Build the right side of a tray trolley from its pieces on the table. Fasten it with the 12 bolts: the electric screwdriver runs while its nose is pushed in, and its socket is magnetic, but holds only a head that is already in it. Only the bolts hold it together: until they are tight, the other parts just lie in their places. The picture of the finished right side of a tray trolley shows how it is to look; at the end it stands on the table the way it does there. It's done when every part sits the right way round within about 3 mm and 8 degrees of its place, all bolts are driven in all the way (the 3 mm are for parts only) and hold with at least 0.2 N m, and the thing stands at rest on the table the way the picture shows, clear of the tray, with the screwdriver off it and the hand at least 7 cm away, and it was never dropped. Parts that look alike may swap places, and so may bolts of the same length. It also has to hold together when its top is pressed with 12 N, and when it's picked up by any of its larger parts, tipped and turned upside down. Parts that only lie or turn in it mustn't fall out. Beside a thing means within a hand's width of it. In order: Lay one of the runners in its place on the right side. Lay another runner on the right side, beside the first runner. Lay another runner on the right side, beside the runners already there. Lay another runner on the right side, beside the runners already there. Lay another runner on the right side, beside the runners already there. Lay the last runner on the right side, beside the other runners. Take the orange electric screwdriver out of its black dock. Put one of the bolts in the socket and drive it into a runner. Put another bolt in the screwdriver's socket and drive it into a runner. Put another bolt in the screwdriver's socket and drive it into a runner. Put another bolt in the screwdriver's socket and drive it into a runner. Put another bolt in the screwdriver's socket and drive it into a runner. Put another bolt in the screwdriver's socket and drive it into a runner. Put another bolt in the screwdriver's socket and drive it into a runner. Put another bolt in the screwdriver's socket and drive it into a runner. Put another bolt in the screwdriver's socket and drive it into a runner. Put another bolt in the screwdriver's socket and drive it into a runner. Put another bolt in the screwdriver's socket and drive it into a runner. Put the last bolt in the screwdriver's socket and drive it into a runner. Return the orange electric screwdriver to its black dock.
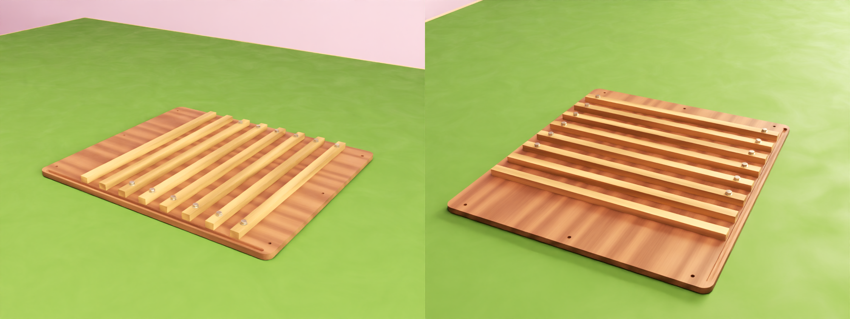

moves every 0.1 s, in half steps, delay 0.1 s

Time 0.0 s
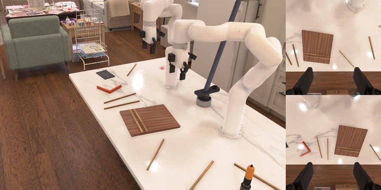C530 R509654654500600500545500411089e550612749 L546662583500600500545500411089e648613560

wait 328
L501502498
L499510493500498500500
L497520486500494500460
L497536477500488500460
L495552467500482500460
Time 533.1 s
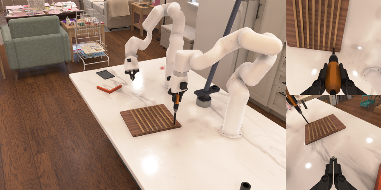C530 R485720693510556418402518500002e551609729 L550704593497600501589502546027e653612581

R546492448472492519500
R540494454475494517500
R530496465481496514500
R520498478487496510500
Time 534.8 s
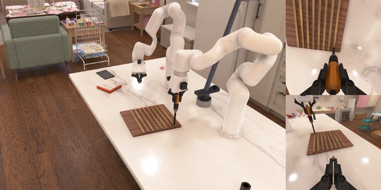C530 R496718680509537407400500491002e552609728 L550703593497600501589502545027e653612581

R498500480502490501500 L500498500
R498498471502486501500 L498498499
R495498456502480501500 L503500503498500504500
R492500444502476501500 L512500507496500509500
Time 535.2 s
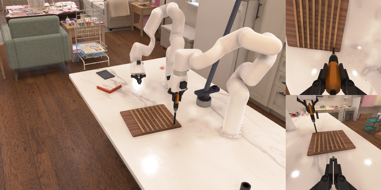C530 R496718675516538409401500483002e550609728 L550703593498600501589502546027e653612581

R496502435501472498500 L521502511492502514500
R495502432500472500500 L527504514490500518500
R501502433498474499500 L530506515490500522500
R507500433498480499500 L532508516488500523500
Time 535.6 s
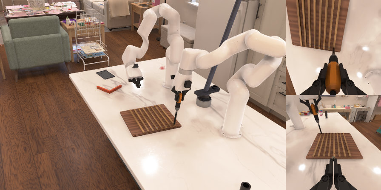C530 R495718660536538415408500461002e537611723 L555703596485599494588516545027e666618581

R511500439498486499500 L530508515489500521500
R512500453497494501500 L528510512489500521500
R512500468498498499500 L526510511491502520500
R508500477 L523510512490500518500
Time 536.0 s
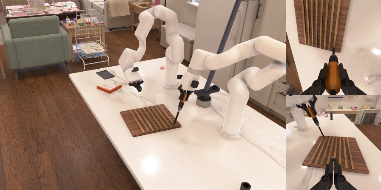C530 R497718649543537417411500454002e534612720 L562705599470595487584533543027e680627578

R503500488 L516506509493500512500
L507502503
L500496500
R500500500 L500490500
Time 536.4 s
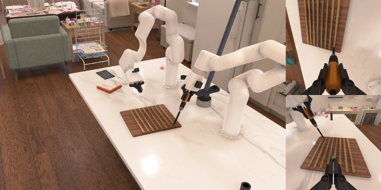C530 R498718647542537417411500454002e534612719 L564705600465592484583538542027e684631577

L500480500
L499472502499500502500
L491464505500500500500
L483458508502500496500
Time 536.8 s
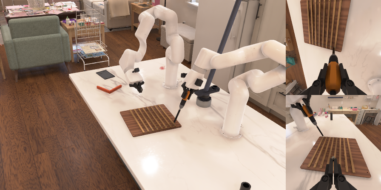C530 R498718647542537417411500455002e534612719 L563700601465592484582539542027e685632577

L469452517502500494500
L452450525503500493500
L438450532505500489500
L428448536507500488500
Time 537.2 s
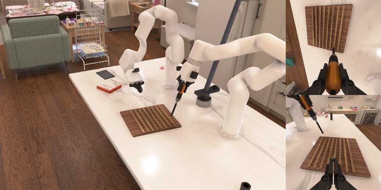C530 R498718647542537417411500455002e534612719 L556691605470594486584533542027e678625580

L427450538507500488500
L428450536507500490500
L423448536507500488500
L425450537507500488500
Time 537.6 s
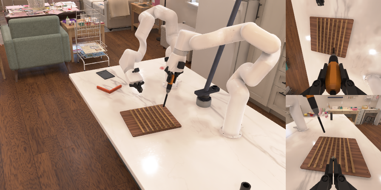C530 R498718647542537417411500455002e534612719 L538679613480598492587521544027e651611584

L424450539507500488500
L425448542507500488500
L425448537507500488500
L424448539507500490500
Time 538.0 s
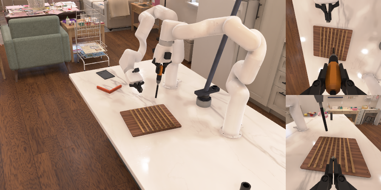C530 R498718647542537417411500455002e534612719 L522669622490599497589510545027e627609585

L428454541505500489500
L430462550504500491500
L439478556505500493500
L449490563503500497500
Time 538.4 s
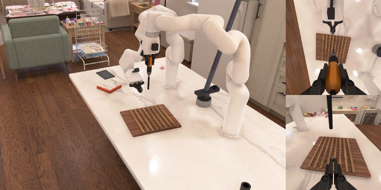C530 R498718647542537417411500455002e534612719 L509662630497600500589503546027e609612585

L459500560
L468510554
L477512538
L488510523
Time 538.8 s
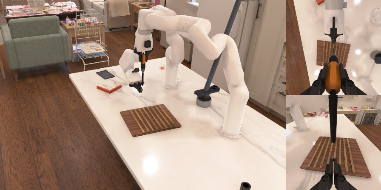C530 R498718647542537417411500455002e534612719 L500664643498600500589501545027e592621591

L493504510
hold
hold
hold
